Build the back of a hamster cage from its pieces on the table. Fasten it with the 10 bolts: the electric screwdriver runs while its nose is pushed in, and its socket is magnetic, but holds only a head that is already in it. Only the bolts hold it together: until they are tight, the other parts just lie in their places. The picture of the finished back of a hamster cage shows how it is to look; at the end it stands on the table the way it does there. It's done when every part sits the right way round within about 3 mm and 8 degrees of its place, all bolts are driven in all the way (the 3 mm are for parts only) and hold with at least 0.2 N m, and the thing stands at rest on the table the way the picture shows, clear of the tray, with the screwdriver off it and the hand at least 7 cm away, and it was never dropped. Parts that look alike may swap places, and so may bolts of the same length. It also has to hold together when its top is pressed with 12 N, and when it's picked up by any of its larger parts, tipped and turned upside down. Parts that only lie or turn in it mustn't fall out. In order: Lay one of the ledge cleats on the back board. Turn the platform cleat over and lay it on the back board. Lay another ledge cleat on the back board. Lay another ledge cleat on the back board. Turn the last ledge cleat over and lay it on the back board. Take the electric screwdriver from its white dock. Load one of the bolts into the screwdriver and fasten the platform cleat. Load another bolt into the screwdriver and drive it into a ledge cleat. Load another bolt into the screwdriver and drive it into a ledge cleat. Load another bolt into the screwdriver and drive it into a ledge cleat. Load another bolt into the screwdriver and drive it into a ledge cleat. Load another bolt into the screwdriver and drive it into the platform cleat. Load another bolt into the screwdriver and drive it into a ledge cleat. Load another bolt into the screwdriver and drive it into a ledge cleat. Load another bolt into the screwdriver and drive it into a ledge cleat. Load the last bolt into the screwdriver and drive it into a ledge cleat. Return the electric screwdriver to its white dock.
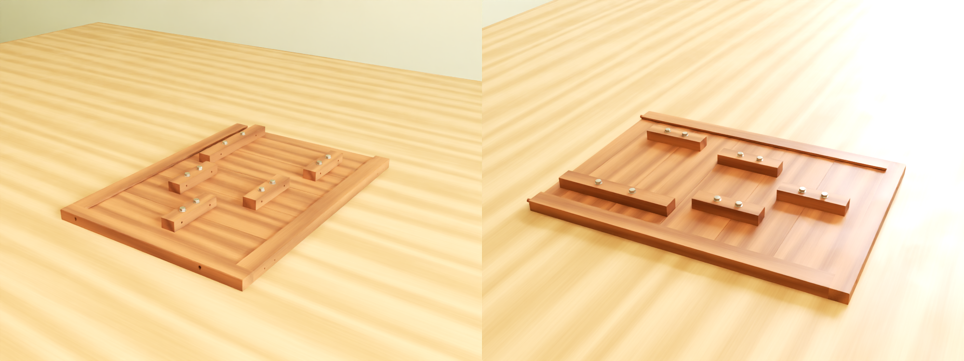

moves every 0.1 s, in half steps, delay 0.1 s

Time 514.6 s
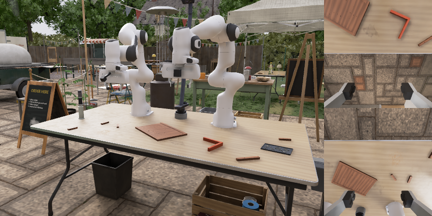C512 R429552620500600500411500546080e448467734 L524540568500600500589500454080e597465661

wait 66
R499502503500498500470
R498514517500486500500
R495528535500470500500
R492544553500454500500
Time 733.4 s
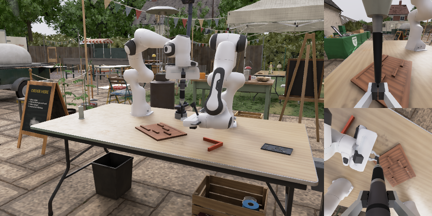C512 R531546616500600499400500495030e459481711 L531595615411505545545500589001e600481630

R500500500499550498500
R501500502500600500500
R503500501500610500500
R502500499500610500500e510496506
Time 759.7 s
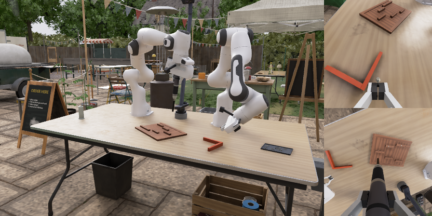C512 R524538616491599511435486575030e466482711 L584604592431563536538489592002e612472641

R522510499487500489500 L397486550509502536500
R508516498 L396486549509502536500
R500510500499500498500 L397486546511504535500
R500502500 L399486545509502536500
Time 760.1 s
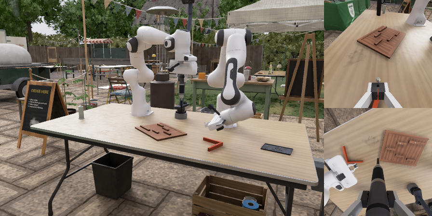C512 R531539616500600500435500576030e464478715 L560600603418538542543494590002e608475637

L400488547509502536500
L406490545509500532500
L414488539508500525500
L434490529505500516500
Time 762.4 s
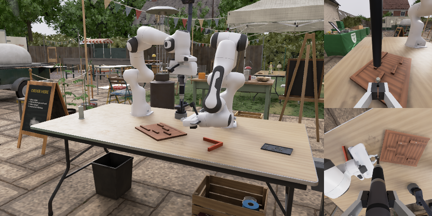C512 R531539616500600500435501576030e464478715 L531596616412511546546500589002e601480632

R501528502
R498516501
R498510501
R498506501
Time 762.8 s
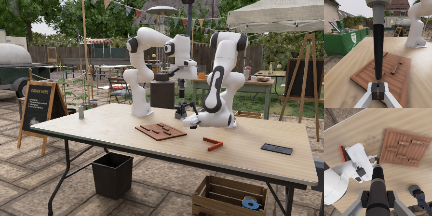C512 R531545616500600500435500576030e464479715 L531596616412511546546500589002e601480632

R500504500
hold
hold
hold
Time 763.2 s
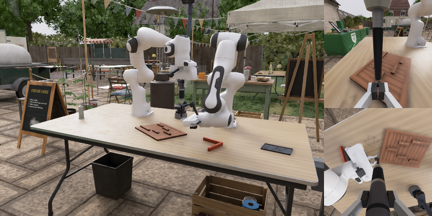C512 R531546616500600500435500576030e464479715 L531596616412511546546500589002e601480632

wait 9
R505502497
R507502496500486500500
R504500500500446500500
R501500502499408498500 L500498500
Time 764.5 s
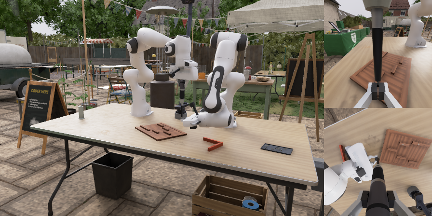C512 R532546616499600500428500570030e464480714 L531596616412511546546500589002e601480632

R500500500499392498500
R502500499501390497500e481508488
R500498500501392497500
R502496499499418498500
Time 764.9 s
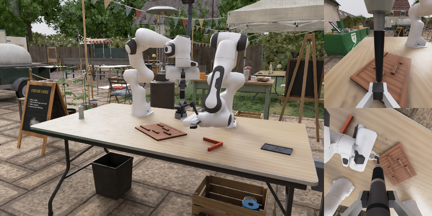C512 R531546616500600501400500497030e461481712 L531596616412511546546500589000e601480632

R502498499497500499500
R500498500500508500500
hold
hold
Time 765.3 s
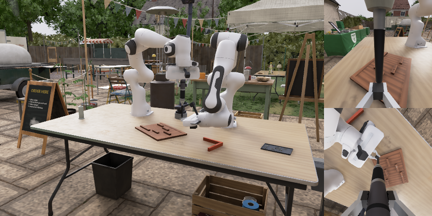C512 R531546616500600500403500477030e460481712 L531596616412511546546500589000e601480632

R500498500500500500500
hold
hold
hold
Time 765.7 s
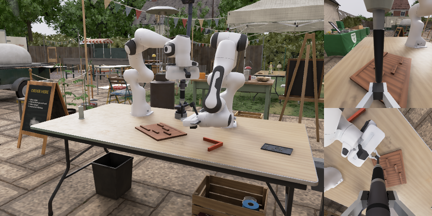C512 R531546616500600500403500477030e460481712 L531596616412511546546500589000e601480632

hold
hold
hold
hold
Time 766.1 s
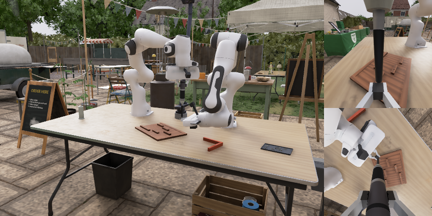C512 R531546616500600500403500477030e460481712 L531596616412511546546500589000e601480632

hold
hold
R497494502
R495490503
R495482503
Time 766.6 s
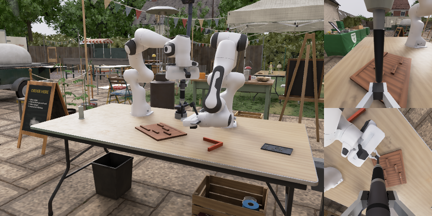C512 R531546616500600500403500477030e460480712 L531596616412511546546500589000e601480632

R499478503
R500472500
R502474499
R499482498
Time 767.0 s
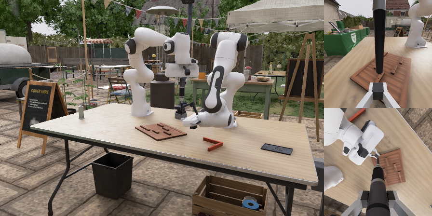C512 R531541617500600500403501477030e460480713 L531596616412511546546500589000e601480632

R500492500
hold
hold
hold
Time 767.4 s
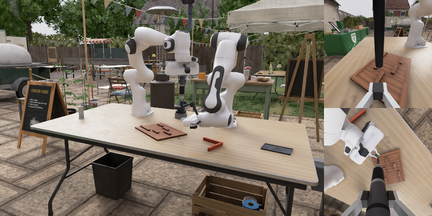C512 R531540616500600500403500477030e460480713 L531596616412511546546500589000e601480632

hold
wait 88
R498492501 L500500500500500500516
R492470502
R478452510
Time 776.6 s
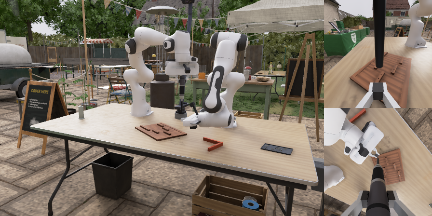C512 R531539617500600500403500477030e460480713 L531596616412511546546500589000e601480632

R444462528500502500500
R413486546500504500500 L505498497
R398506552500506500500 L526496485
R400514551500506500500 L548496475
